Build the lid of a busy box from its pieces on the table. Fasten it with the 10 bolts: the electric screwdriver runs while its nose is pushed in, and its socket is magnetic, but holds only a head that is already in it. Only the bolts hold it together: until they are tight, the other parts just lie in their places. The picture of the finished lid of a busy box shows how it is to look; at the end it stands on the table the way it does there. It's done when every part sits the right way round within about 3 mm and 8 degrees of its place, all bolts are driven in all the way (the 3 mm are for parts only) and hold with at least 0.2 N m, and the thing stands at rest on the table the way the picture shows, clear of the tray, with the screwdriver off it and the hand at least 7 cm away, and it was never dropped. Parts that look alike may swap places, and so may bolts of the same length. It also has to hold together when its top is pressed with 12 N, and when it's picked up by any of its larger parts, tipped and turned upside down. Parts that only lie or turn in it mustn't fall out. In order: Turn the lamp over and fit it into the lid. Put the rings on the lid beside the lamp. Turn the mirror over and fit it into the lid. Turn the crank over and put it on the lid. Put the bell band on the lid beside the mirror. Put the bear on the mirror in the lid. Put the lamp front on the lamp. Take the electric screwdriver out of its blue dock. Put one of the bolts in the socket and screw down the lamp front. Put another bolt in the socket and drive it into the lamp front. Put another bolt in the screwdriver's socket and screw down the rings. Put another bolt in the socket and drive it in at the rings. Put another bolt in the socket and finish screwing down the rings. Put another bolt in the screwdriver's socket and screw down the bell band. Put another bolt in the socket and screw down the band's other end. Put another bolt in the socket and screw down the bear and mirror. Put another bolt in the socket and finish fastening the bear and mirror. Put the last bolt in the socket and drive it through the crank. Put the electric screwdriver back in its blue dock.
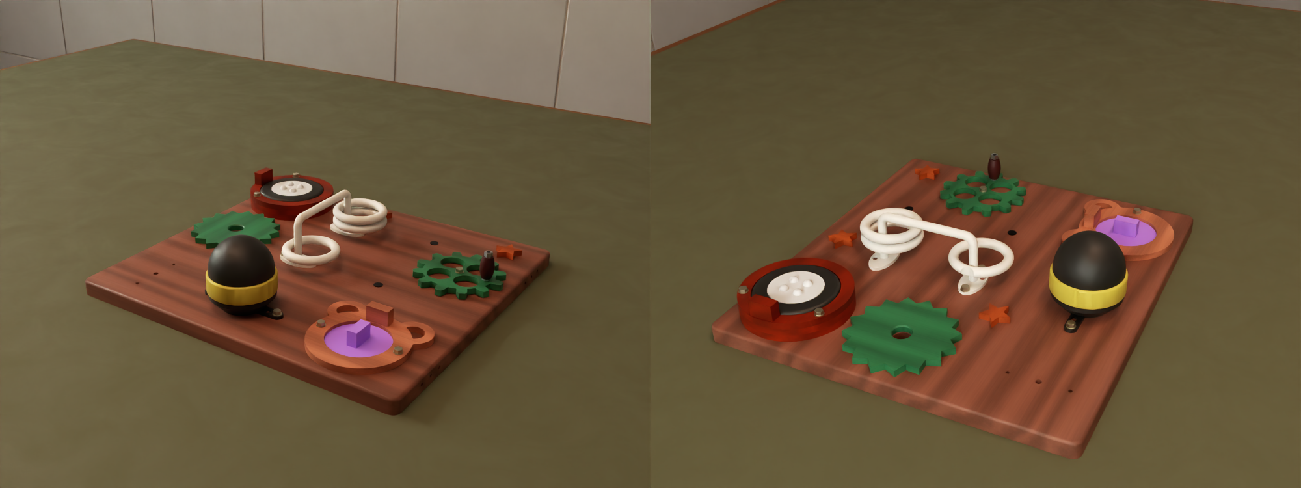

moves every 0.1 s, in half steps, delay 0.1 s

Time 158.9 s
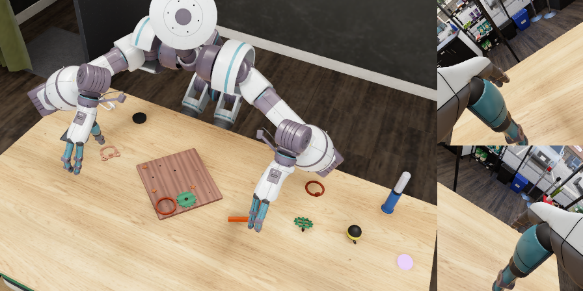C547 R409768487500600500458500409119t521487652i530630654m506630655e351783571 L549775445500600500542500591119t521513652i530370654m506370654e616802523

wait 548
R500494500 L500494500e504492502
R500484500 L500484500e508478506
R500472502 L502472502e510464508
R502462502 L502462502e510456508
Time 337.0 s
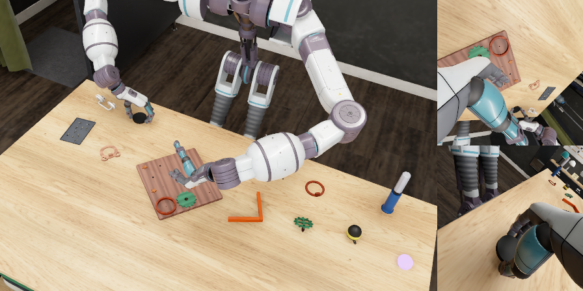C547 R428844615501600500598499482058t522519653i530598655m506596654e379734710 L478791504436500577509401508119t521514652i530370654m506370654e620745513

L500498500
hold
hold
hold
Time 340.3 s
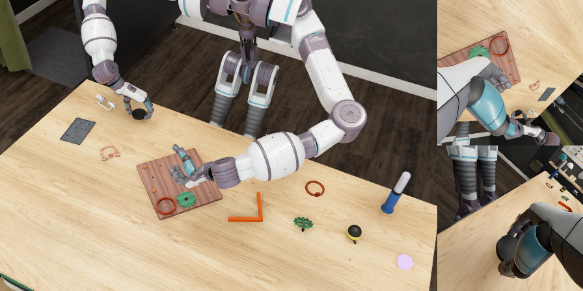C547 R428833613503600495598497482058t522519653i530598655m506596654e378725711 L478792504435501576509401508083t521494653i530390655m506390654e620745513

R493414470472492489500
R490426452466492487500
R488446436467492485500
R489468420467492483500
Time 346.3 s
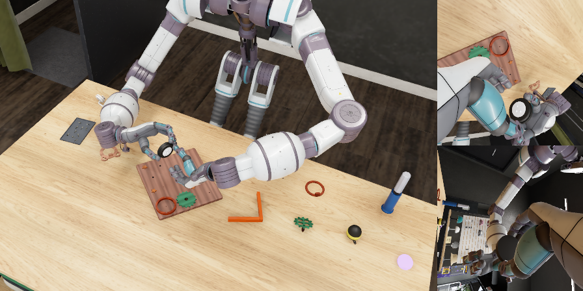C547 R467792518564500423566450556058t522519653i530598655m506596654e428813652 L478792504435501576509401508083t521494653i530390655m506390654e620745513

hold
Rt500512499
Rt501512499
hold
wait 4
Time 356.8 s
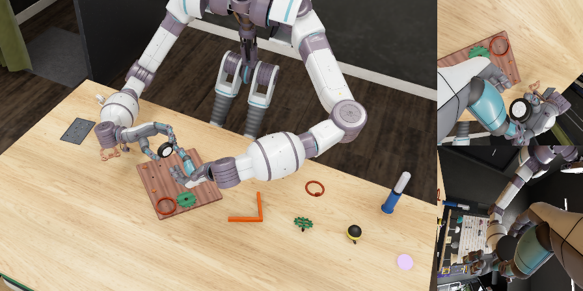C547 R467792518564500423566450556058t522519653i530598655m506596654e428813652 L478792504435501576509401508083t521494653i530390655m506390654e620745513

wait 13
Rt499512499
hold
hold
hold
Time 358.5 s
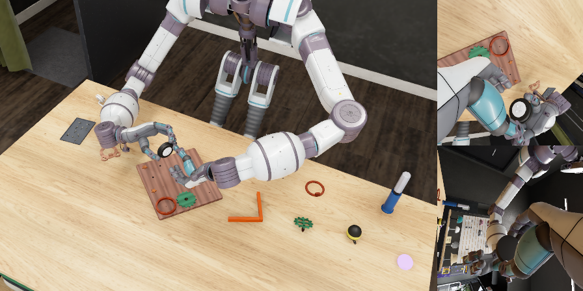C547 R467792518564500423566450556058t521519653i530598655m506596654e428813652 L478792504435501576509401508083t521494653i530390655m506390654e620745513

hold
hold
Rt501512499
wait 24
Rt502512499
hold
hold
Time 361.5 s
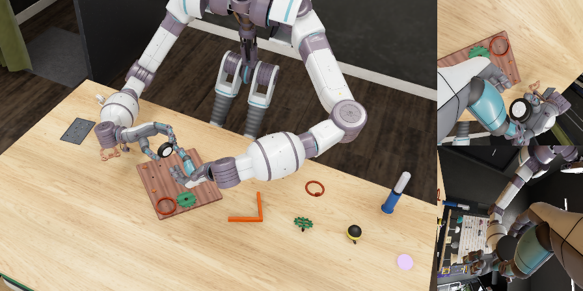C547 R467792518564500423566450556058t522519654i530598655m506596654e428813652 L478792504435501576509401508083t521494653i530390655m506390654e620745513

Rt500512498
hold
hold
hold
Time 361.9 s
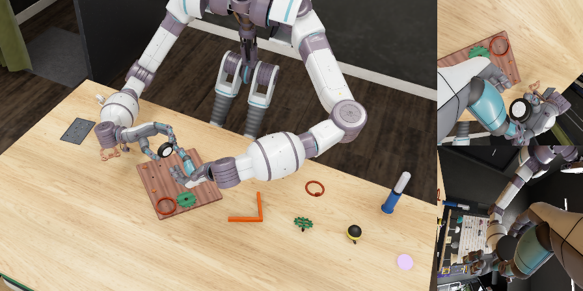C547 R467792518564500423566450556058t522519653i530598655m506596654e428813652 L478792504435501576509401508083t521494653i530390655m506390654e620745513

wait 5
Rm501495499
hold
Rt499512499
hold
hold
Rt500512499
hold
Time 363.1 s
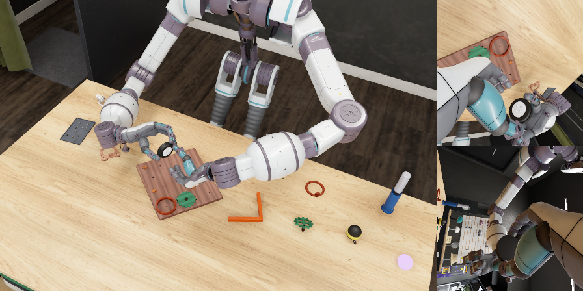C547 R467792518564500423566450556058t522519653i530598655m506596654e428813652 L478792504435501576509401508083t521494653i530390655m506390654e620745513

hold
hold
hold
hold
hold
Rt501512499
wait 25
Rm500495499
hold
hold
hold
hold
hold
hold
hold
hold
hold
hold
hold
hold
hold
hold
hold
hold
hold
hold
hold
hold
hold
hold
Ri500494500
hold
hold
hold
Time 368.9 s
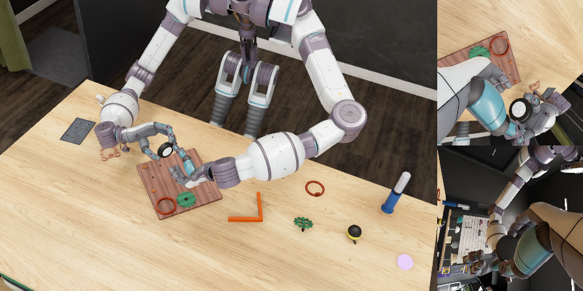C547 R467792518564500423566450556058t522519653i530598655m506596654e428813652 L478792504435501576509401508083t521494653i530390655m506390654e620745513

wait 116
Ri499493499
hold
hold
Ri500494499
hold
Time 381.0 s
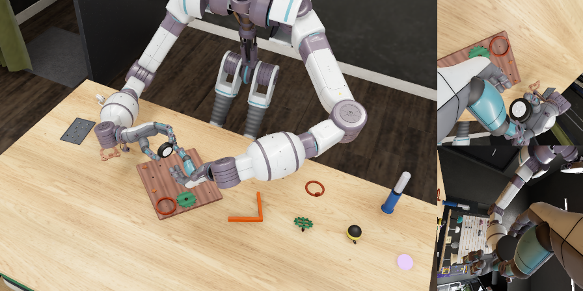C547 R467792518564500423566450556058t522519653i530598655m506596654e428813652 L478792504435501576509401508083t521494653i530390655m506390654e620745513

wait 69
Rt500512499
hold
hold
hold
hold
hold
hold
hold
hold
hold
hold
hold
hold
hold
hold
hold
hold
hold
hold
hold
hold
hold
hold
hold
hold
hold
hold
hold
hold
hold
hold
hold
hold
hold
hold
hold
hold
hold
hold
hold
hold
hold
hold
hold
hold
hold
hold
hold
hold
hold
hold
hold
hold
hold
hold
hold
hold
hold
hold
hold
hold
hold
hold
hold
L500500500502500498500
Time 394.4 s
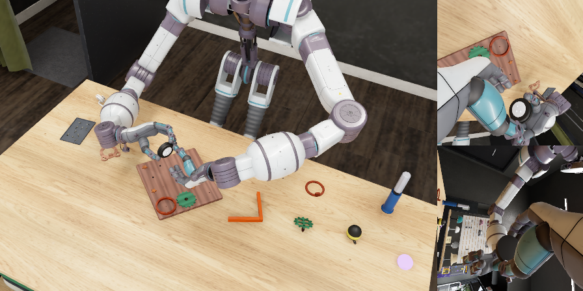C547 R467792518564500423566450556058t522519654i530598654m506596654e428813652 L478792504435501576509401508083t521494653i530390655m506390654e620745513

L500500500504500496500
L500500500510500490500
L502500500515500482500
L500500500519500479500
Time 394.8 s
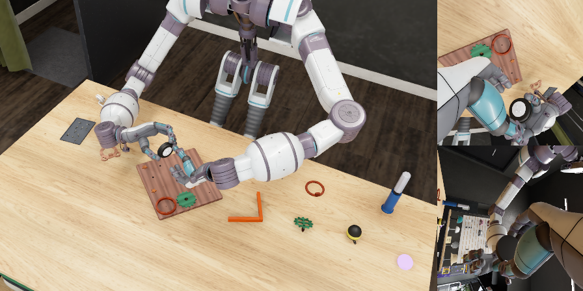C547 R467792518564500423566450556058t522519654i530598654m506596654e428813652 L479791504435500576502400502083t521494653i530390655m506390654e618744513

L500502500521502475500
L500504502523502473500
L498500500523502473500
Rt500512498 L498502500523500475500
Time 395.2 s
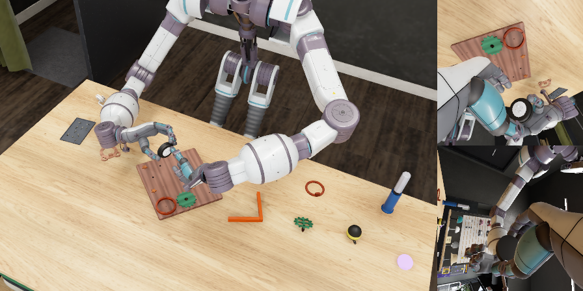C547 R467792518564500423566450556058t522519654i530598654m506596654e428813652 L479792504435500576486402488083t521494653i530390655m506390654e613743511

L498502500523500475500e460488489
L500500500523502473500
L500498502523502473500
R500500500496500504500 L500502502523502475500
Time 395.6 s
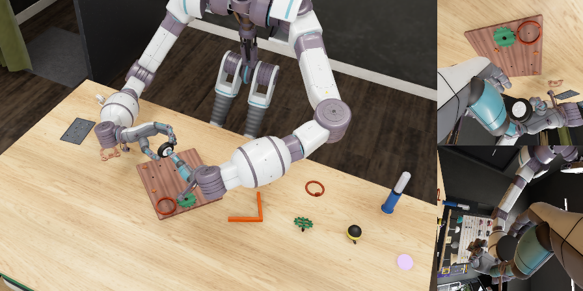C547 R467792518564500423566450556058t522519653i530598654m506596654e428813652 L479792504435499576466411470083t521494653i530390655m506390654e604741508

R500500500494500508500 L500502500523502475500
R500498500490498514500 L498500500523502475500
R500500502485498520500 L498502500521500477500
R500500502481500521500 L498502500517500481500
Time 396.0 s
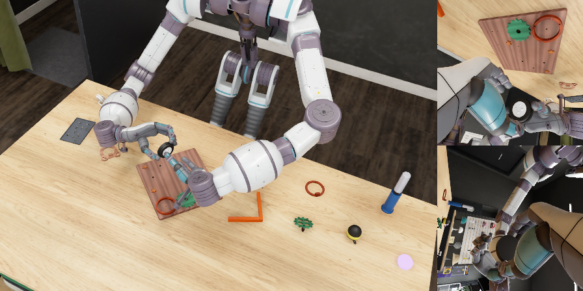C547 R467792518565500424570461560058t522519653i530598654m506596654e426812650 L478792504435499576451424457083t521494653i530390655m506390654e596741507

R502500502483500519500 L500502500513502484500
R500498500488500514500 L500500502508502490500
R498498500494500510500 L500500502506500494500
hold
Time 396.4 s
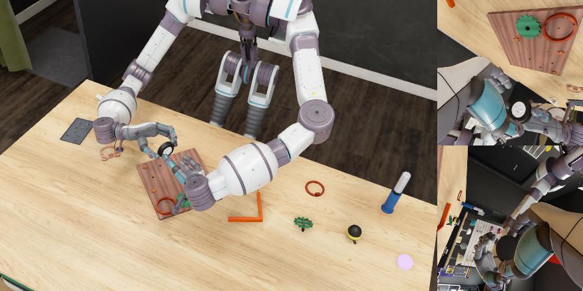C547 R467792518565500424574474562058t522519653i530598654m506596654e425811650 L478792505435499576445432452083t521494653i530390655m506390654e592742507

L500500500
hold
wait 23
Rm501495498
hold
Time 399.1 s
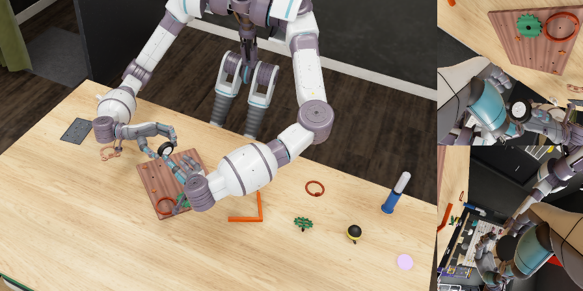C547 R467792518565500424574474562058t522519653i530598654m506596654e424811650 L478792505435499576445432452083t521494653i530390655m506390654e592742507

hold
Rm500495499
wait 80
Rt501512499
hold
Rm500496500
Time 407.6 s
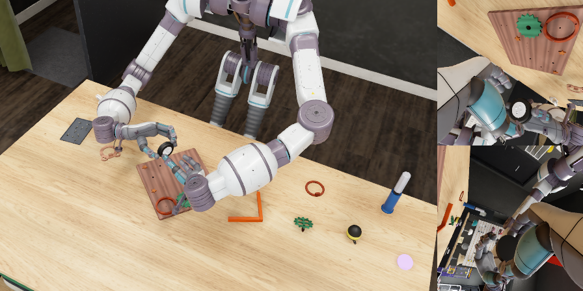C547 R467792518565500424574474562058t522519653i530598654m506596654e424811650 L478792505435499576445432452083t521494653i530390655m506390654e592742507

hold
hold
Rt500512499m500495499
hold
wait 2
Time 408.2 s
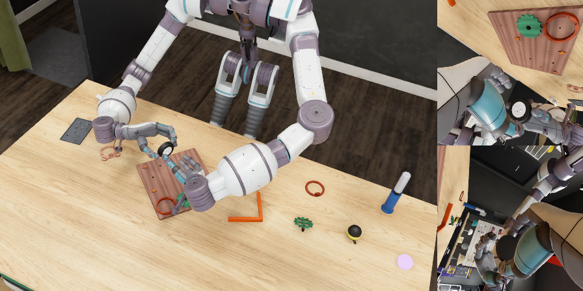C547 R467792518565500424574474562058t522519653i530598654m506596654e424811650 L478792505435499576445432452083t521494653i530390655m506390654e592742507

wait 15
Rt499512499
hold
hold
hold
hold
hold
hold
hold
hold
hold
hold
hold
Rt501512499
hold
Rt501512498
hold
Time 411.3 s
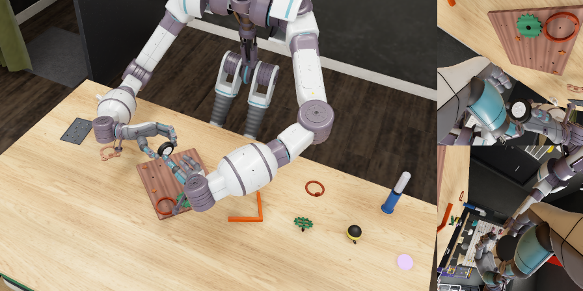C547 R467792518565500424574474562058t522519654i530598654m506596654e424811650 L478792505435499576445432452083t521494653i530390655m506390654e592742507

hold
hold
hold
hold
hold
hold
hold
Rt500512499
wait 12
Ri499494500
hold
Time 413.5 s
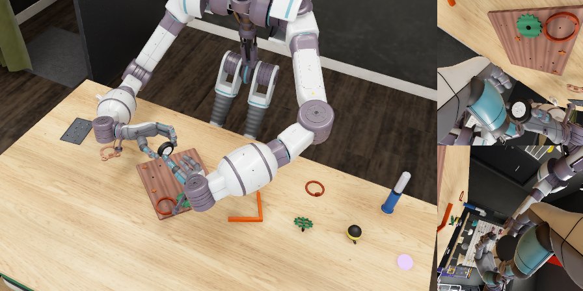C547 R467792518565500424574474562058t522519653i530598654m506596654e424811650 L478792505435499576445432452083t521494653i530390655m506390654e592742507

hold
hold
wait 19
Rt499512499
hold
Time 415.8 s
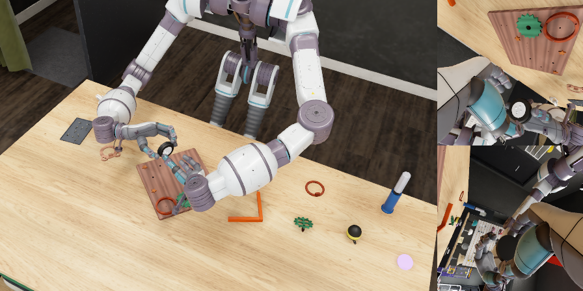C547 R467792518565500424574474562058t522519653i529598655m506597654e424811650 L478792505435499576445432452083t521494653i530390655m506390654e592742507

hold
hold
hold
Rt500512498
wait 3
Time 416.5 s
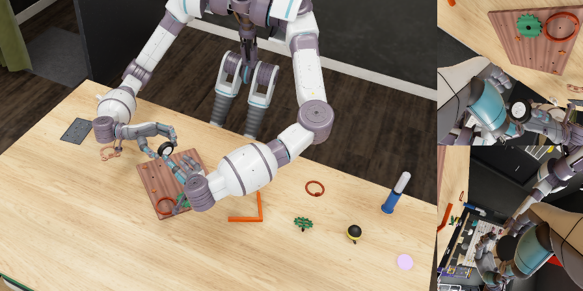C547 R467792518565500424574474562058t521519653i529598655m506597654e424811650 L478792505435499576445432452083t521494653i530390655m506390654e592742507

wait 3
Rt501512499
hold
Ri500493499
hold
hold
